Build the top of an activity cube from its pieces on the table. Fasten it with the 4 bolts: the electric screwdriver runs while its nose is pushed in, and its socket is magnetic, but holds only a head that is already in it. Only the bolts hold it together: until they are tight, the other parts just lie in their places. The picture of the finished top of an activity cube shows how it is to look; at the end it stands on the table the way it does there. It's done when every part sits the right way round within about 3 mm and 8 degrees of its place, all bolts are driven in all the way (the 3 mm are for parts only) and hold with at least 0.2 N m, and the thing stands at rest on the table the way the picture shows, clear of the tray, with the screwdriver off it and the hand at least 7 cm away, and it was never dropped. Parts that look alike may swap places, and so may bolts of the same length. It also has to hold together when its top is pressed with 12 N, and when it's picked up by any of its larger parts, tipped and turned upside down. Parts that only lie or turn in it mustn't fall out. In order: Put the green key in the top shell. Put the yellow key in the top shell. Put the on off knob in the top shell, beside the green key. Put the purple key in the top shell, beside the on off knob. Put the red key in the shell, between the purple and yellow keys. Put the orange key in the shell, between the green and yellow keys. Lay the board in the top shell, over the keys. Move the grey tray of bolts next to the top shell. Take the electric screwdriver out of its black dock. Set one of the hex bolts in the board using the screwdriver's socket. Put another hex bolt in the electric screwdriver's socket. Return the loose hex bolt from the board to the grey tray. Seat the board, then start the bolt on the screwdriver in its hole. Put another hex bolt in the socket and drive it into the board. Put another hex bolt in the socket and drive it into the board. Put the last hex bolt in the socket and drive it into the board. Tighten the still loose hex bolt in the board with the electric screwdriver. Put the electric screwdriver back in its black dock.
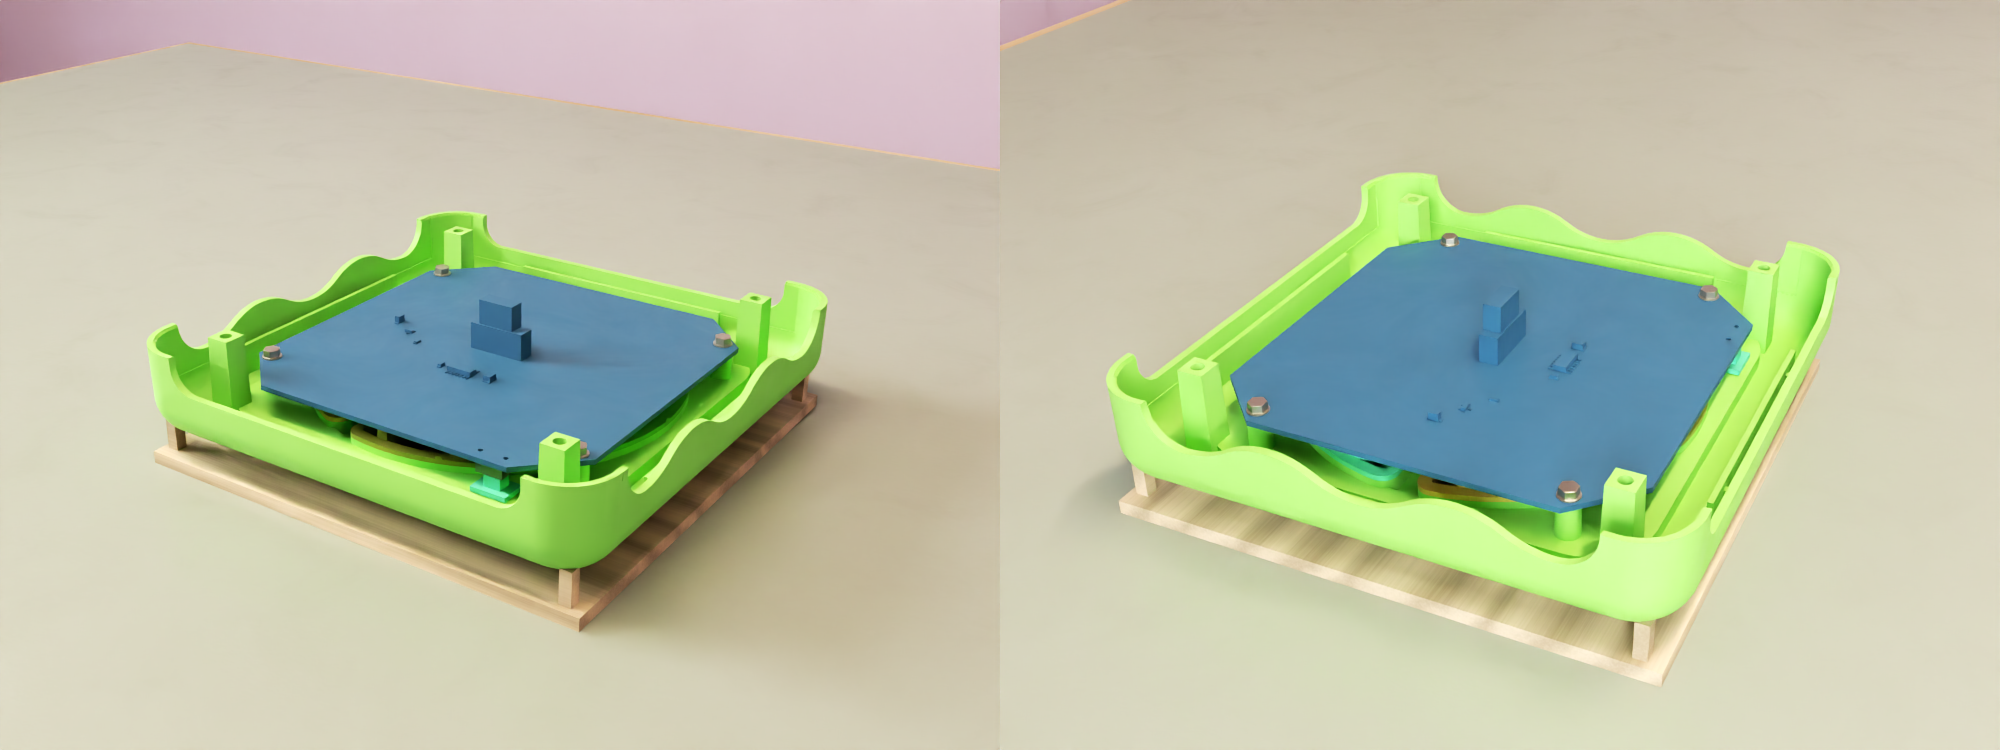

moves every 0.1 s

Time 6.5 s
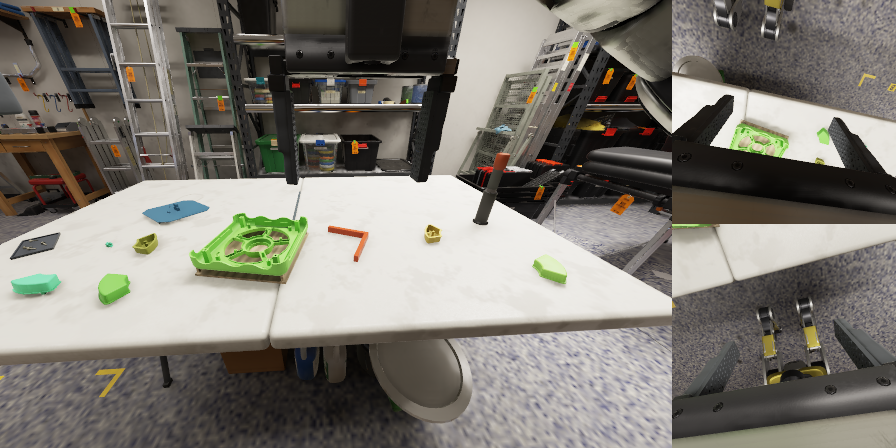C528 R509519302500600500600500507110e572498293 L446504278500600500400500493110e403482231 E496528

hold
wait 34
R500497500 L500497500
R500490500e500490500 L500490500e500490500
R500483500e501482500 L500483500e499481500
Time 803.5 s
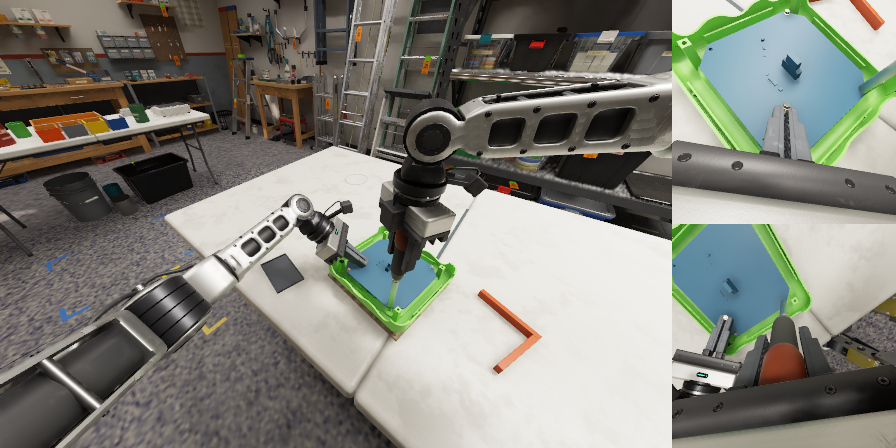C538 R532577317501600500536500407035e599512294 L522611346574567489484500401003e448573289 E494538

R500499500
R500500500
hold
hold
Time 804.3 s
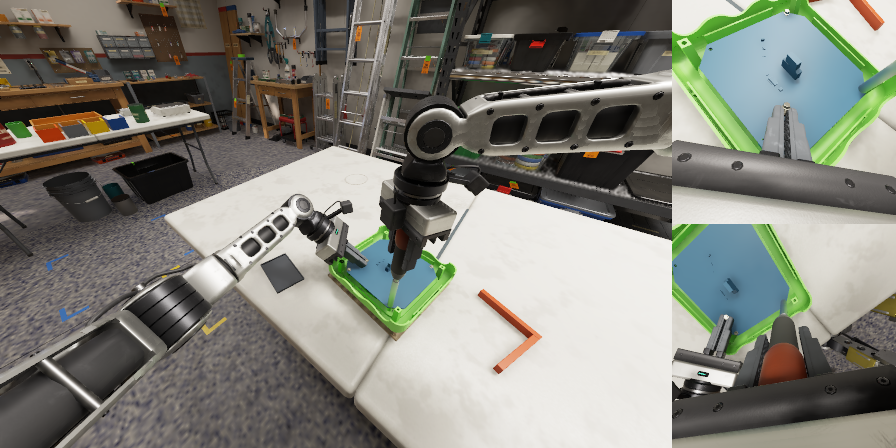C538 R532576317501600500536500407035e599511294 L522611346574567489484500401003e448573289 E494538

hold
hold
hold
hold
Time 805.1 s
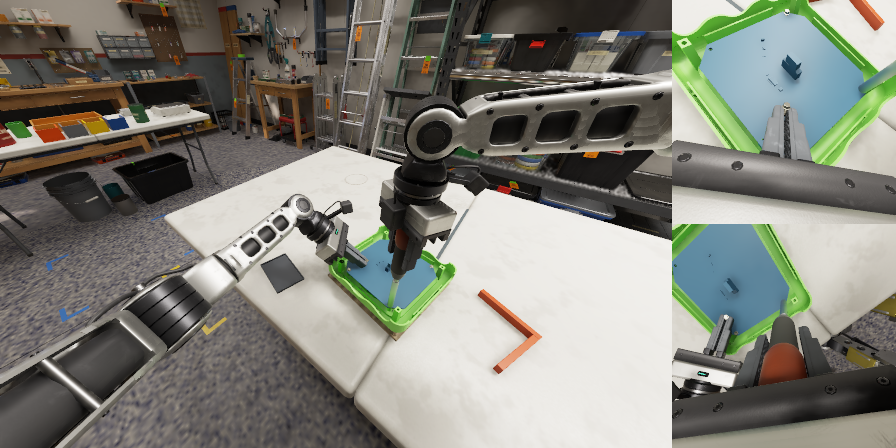C538 R532576317501600500536500407035e599511294 L522611346574567489484500401003e448573289 E494538

R500500500
R500496500
R500492500
R500488500
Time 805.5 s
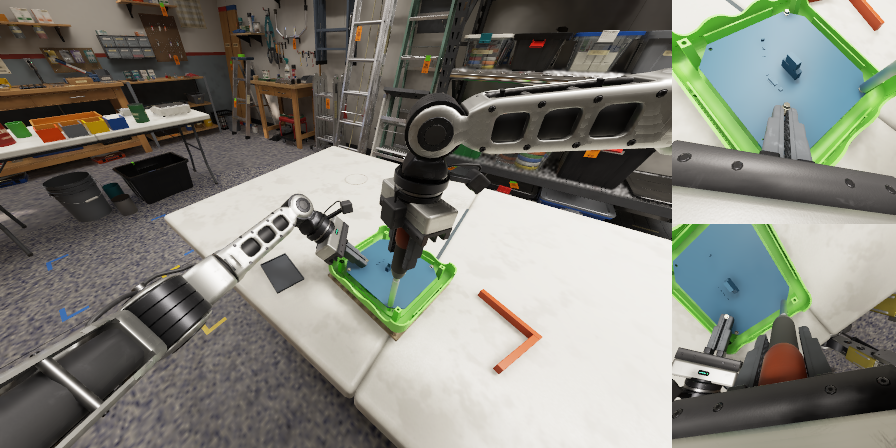C538 R532575317501600500536500407035e599511293 L522611346574567488484500401003e448573288 E494538

R500489500
hold
R500498501
hold
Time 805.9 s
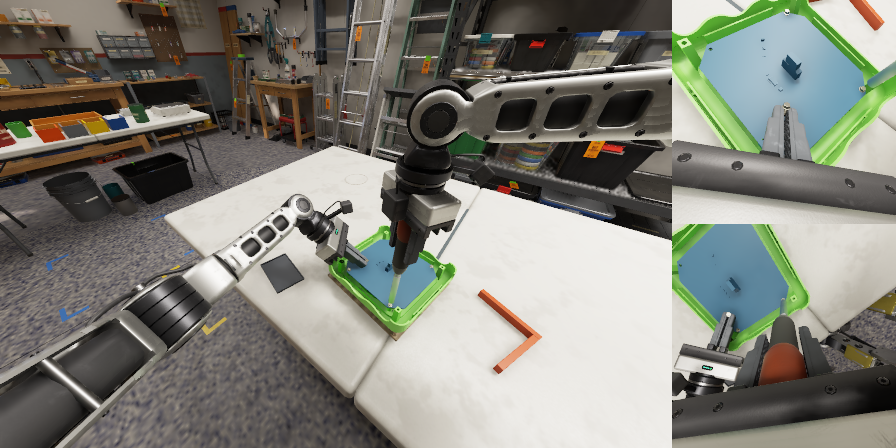C538 R532572317501600500536500407035e599510293 L522611346574567488484500401003e448573289 E494538

hold
hold
hold
hold
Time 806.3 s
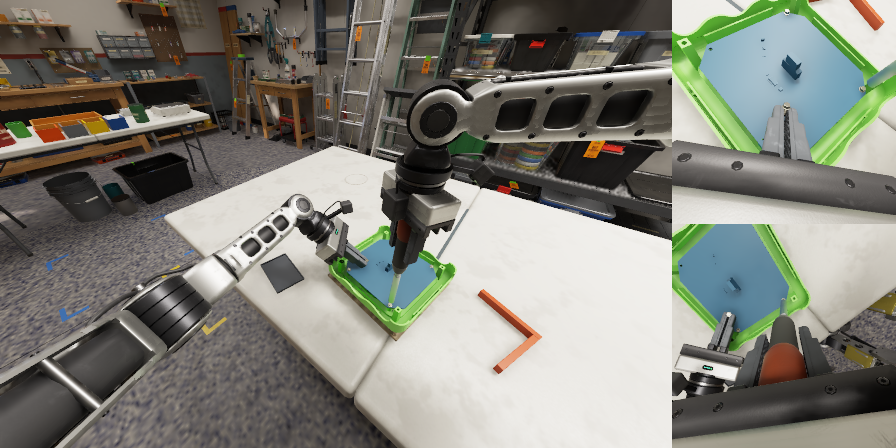C538 R532572317501600500536500407035e599510293 L522611346574567488484500401003e448573289 E494538

hold
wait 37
R500499500
R499492501 L500495500500500498500
R497482502 L499485500499500495500
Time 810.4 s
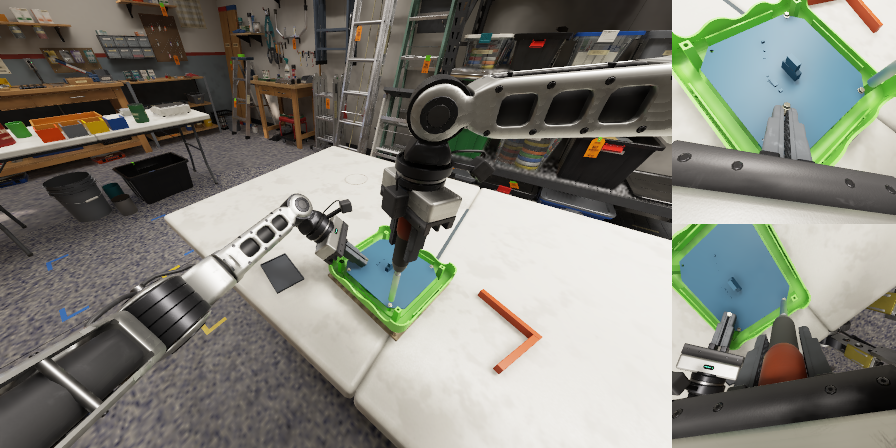C538 R532570318501600500536500407035e599510293 L522609346575565488485500401003e447573288 E494538

R487477507 L489479498498500489500
R475478515 L475481496497500483500
R466480521e465488513 L464487494497500479500
R463481522 L459490493497500478500
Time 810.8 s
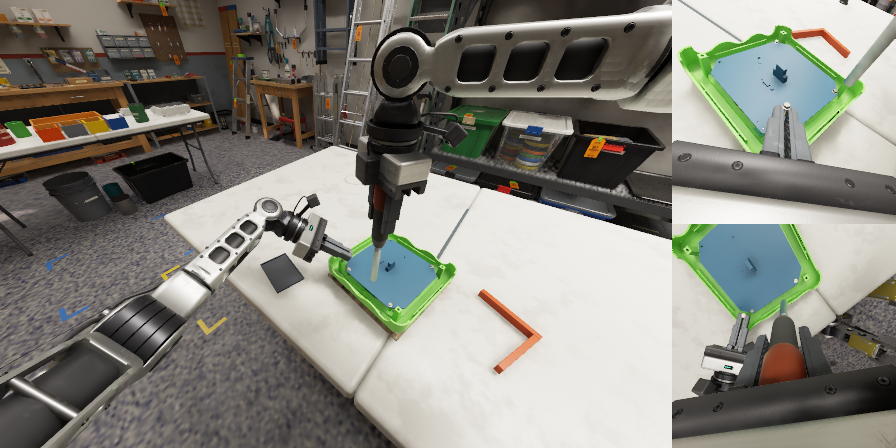C538 R521560325501600500536499407035e589505296 L510602344589543487485500401003e439578284 E494538

R463481522 L459492493496501479500
R462481523 L461493493496501480500
R462481524 L468495495497500483500
R462481523501500501500 L476496496498500488500
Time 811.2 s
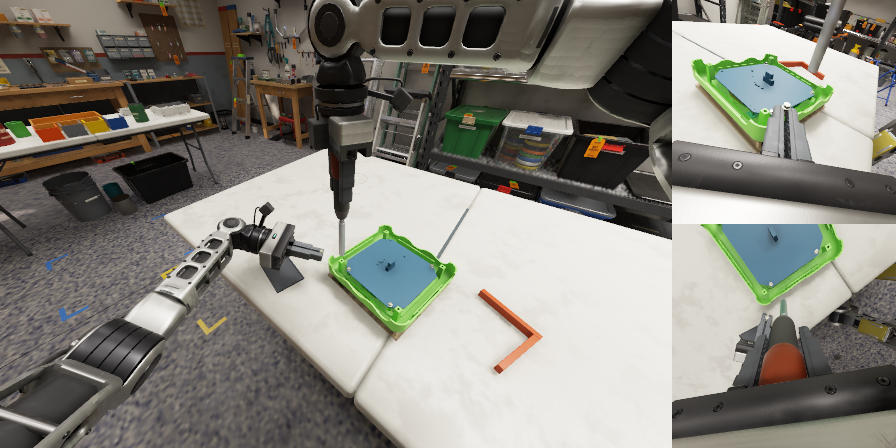C538 R504552335501600499536499407035e570503301 L495599341598516485485500401003e432583279 E494538

R465484521 L487497498499501493500
R469490519e459500501 L495499499
R480500513
R492511506
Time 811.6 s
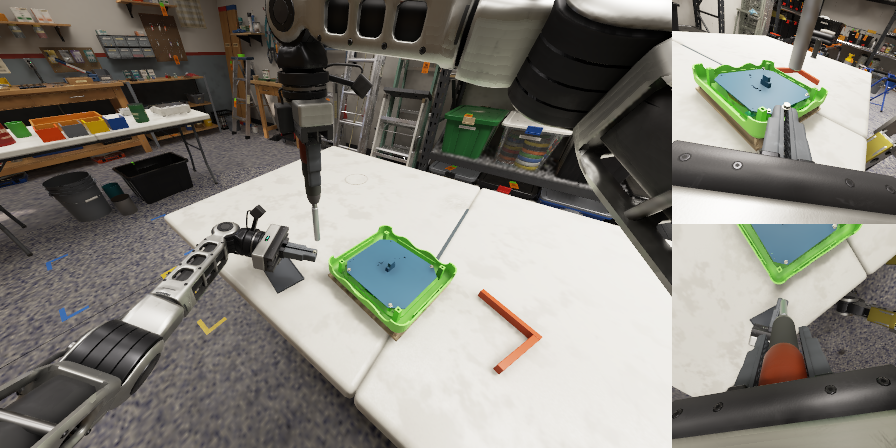C538 R492550341500600500536500407035e553503302 L492599341598512484484500401003e431583278 E494538

R500512502
R501505501
hold
hold
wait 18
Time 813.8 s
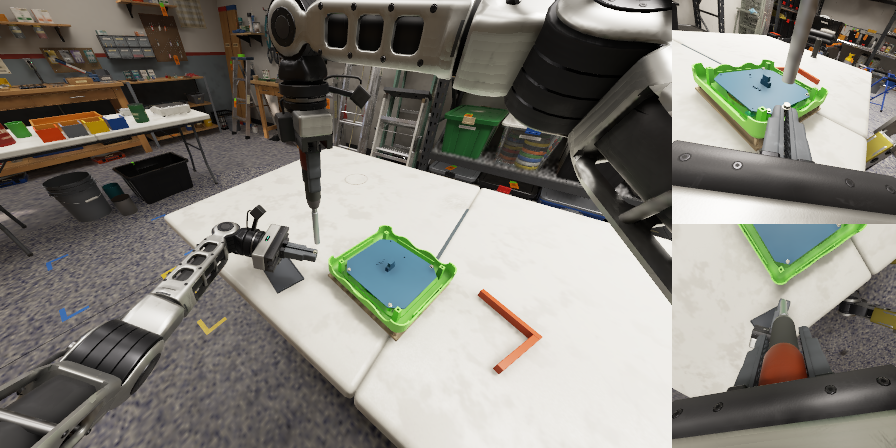C538 R492553342500600500536500407035e553505303 L492599341598512484484500401003e431583278 E494538

R499502499
R497508498
R496512497
R496510498
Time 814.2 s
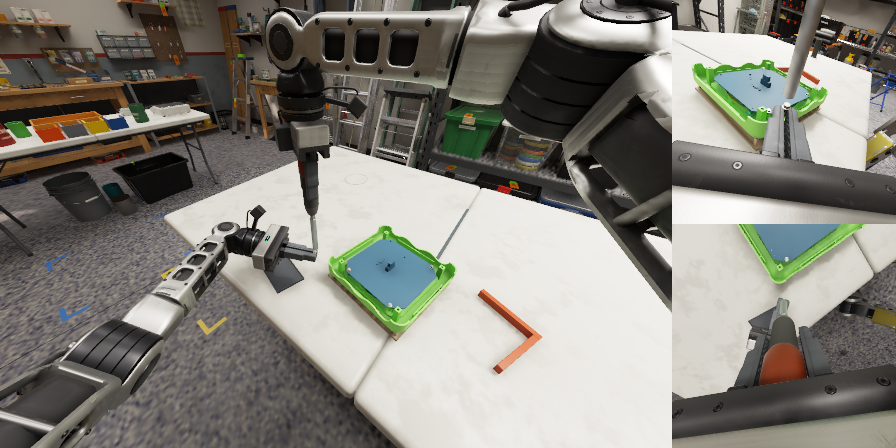C538 R491557341500600500536500407035e553506304 L492599341598512484484500401003e431583278 E494538

R498506499 L500499500
R499505500
R500504500
R500504500
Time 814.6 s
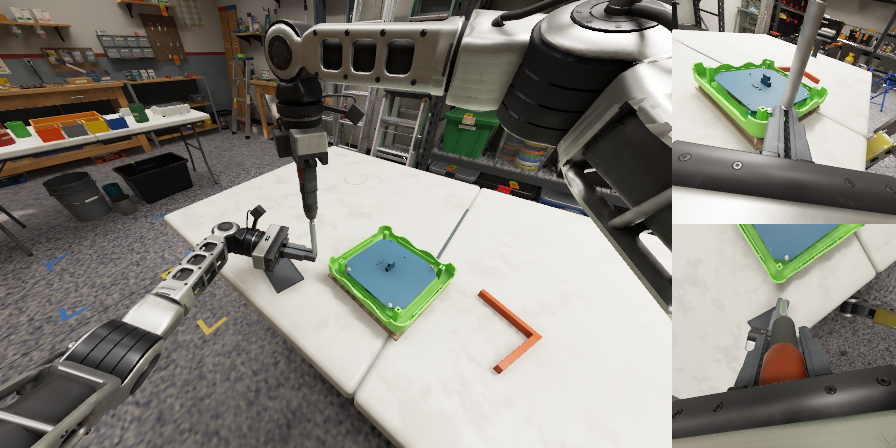C538 R491559341500600500536500407035e553507304 L492599341598513484484500401003e431583278 E494538

R500505499
R500505500
R500504500
hold
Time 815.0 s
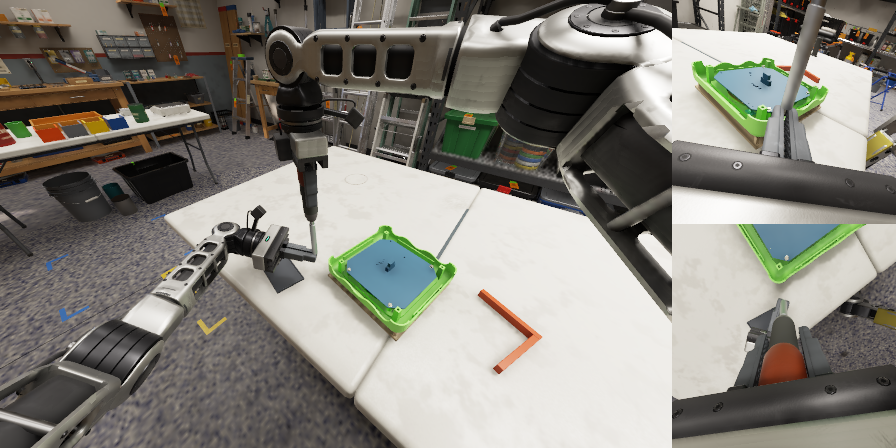C538 R491560341500600500536500407035e553508304 L492599341598513484484500401003e431583278 E494538

hold
R500501500
hold
R500501500
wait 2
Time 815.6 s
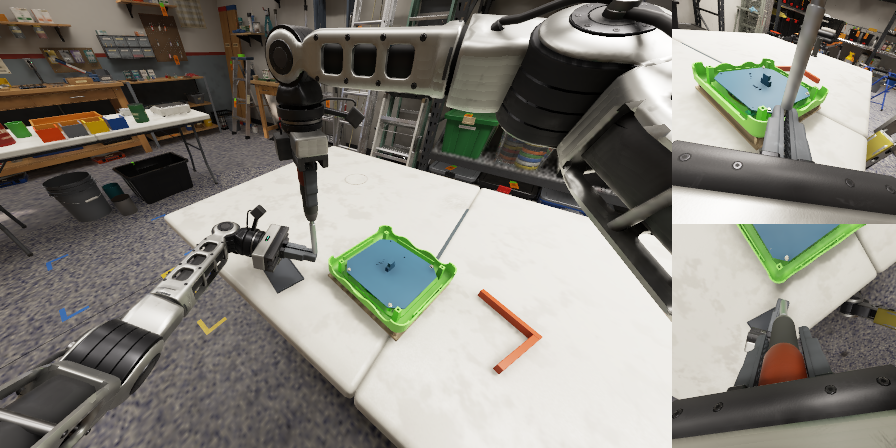C538 R491560341500600500536500407035e553508304 L492599341598513484484500401003e431583278 E494538

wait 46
R500501500
R500500500
R500499500
R500499500
L500500500500500500514
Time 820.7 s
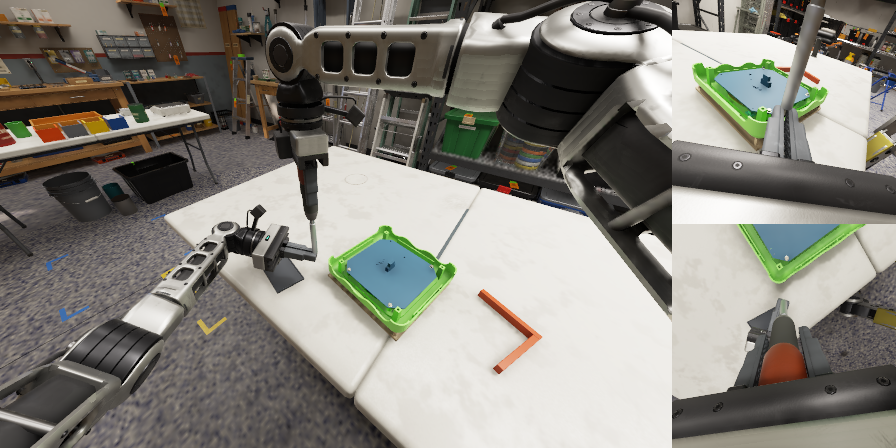C538 R491559341500600500536500407035e553508304 L492599341598513484484500401003e431583278 E494538

L500500500500500500508
L500501499500500500497
L500502499500500500497
R500495500 L496501500
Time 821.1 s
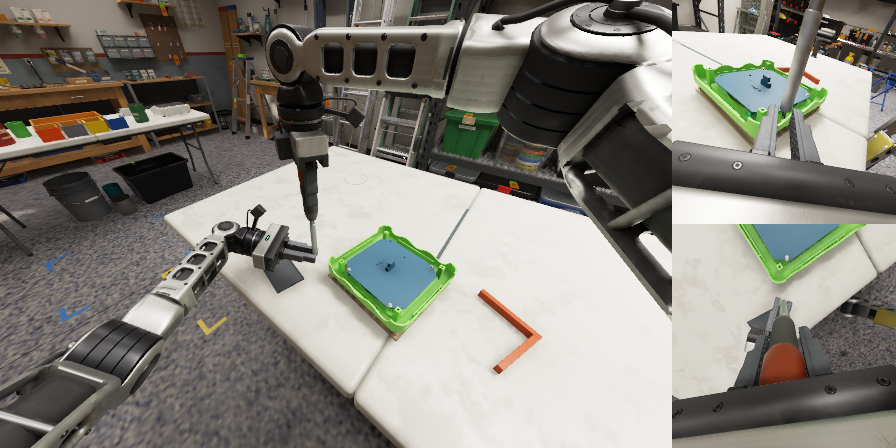C538 R491560341500600500536500407035e553508304 L492598341598513484484501401012e431583278 E494538

R501486500 L485499502
R507482504500501500500e502491496 L476497504
R521489511500503500500 L474497504
R535498518500505500500 L480497503500500500503
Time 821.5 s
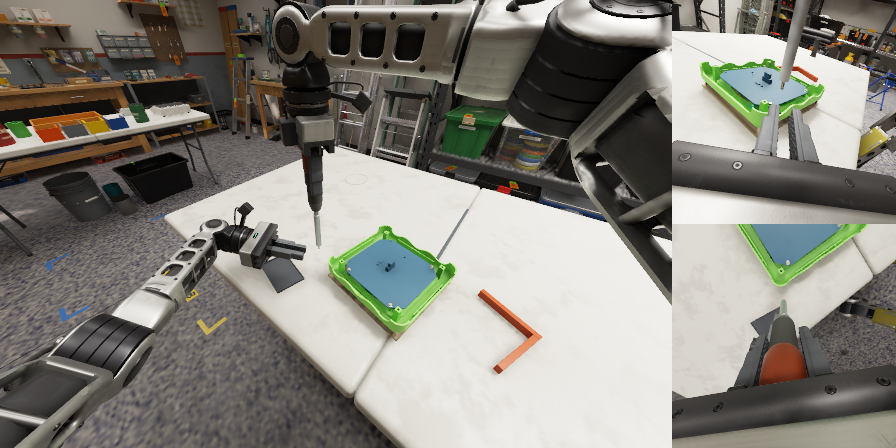C538 R495555343500600500534500406035e555506304 L484598342598513484484501401012e428581280 E494538

R542504522500506500500 L490498502
R544506523500506500500e526504501 L497500501499500500497
R544506523500506500500
R543506523500506500500
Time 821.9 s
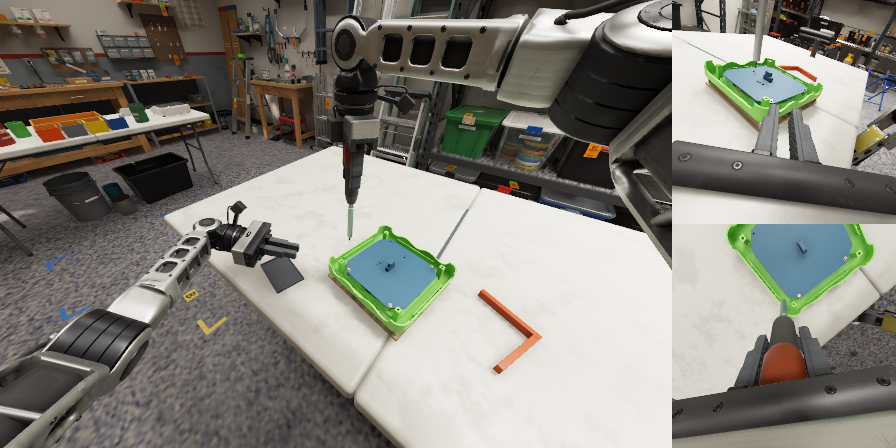C538 R514557353500600500525500403035e567508304 L481597343598512484484500401013e428580280 E494538

R543506523500506500500
R543505523500506500500
R543505523500506499500e511506499
R540508522500505499500 L500500499501500500503
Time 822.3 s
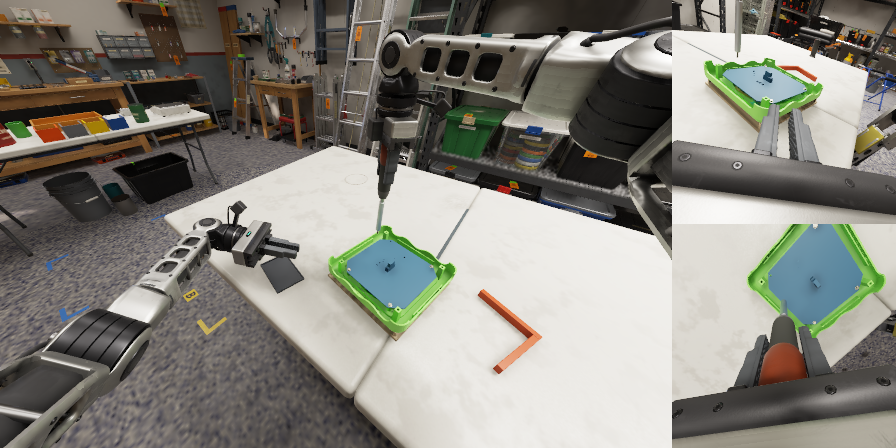C538 R533560364500600500516500401035e574512305 L481597343598513484484500401013e428580280 E494538

R533512518500505500500
R524516512 L500500500500500500497
R512518506
R503515502501501500500
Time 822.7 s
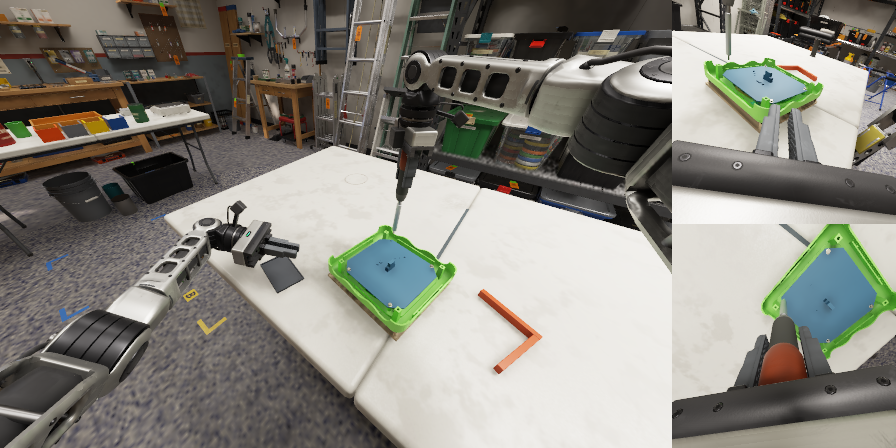C538 R544567369500600500512500401035e577516305 L481597343598513484484500401011e427580280 E494538

R499507500
hold
hold
hold
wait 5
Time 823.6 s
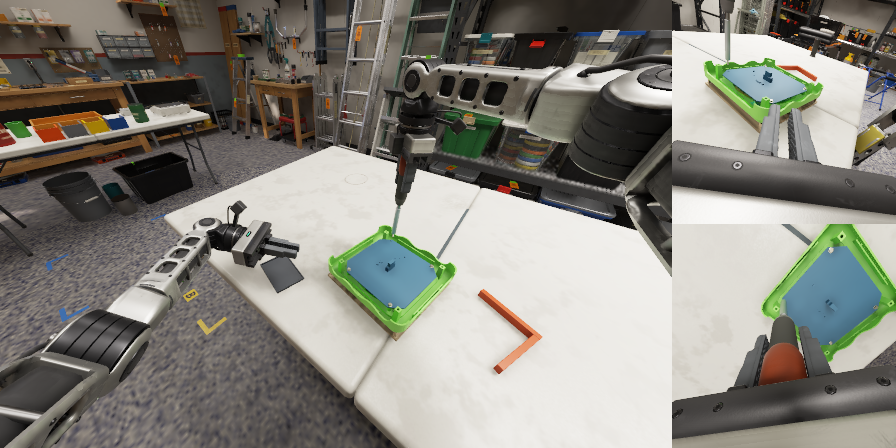C538 R544569369500600500511500401035e577517305 L481597343598513484484500401011e428580280 E494538

hold
hold
hold
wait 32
R499500500
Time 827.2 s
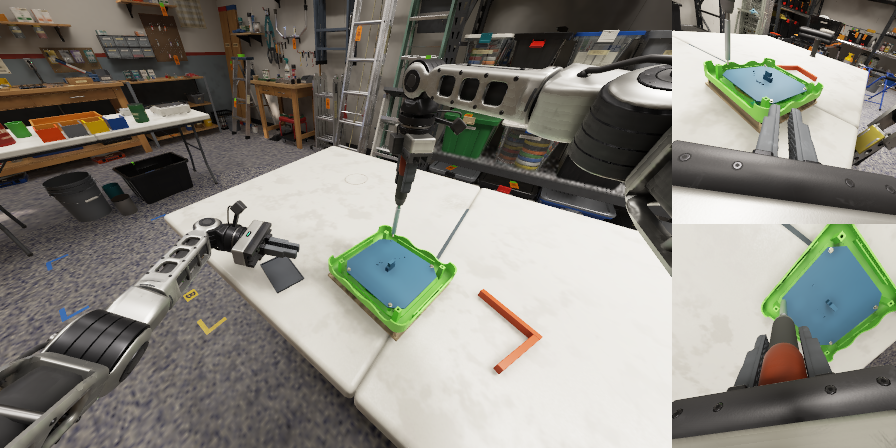C538 R544569369500600500511500401035e577517305 L481597343598513484484500401011e428580280 E494538

R497505499
R496509498
R497508499
R499505499e498499500
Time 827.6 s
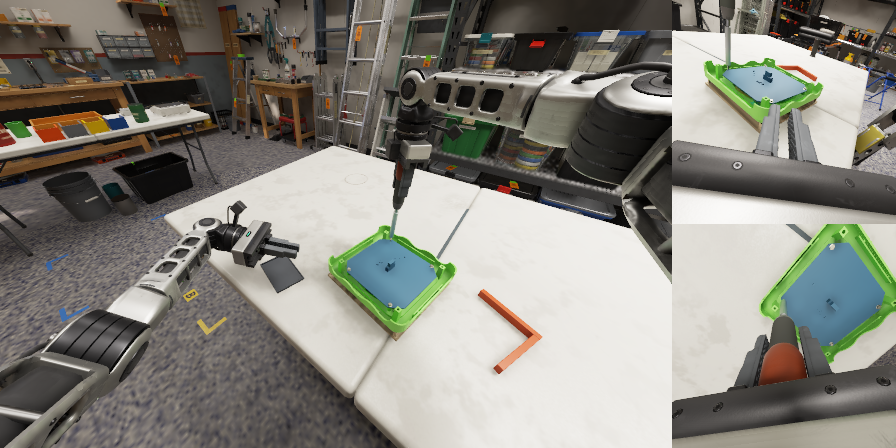C538 R542572369500600500511500401035e577518306 L481597343598513484484500401011e428580280 E494538

R500503499 Le497500499
R500501500
R500500500
hold
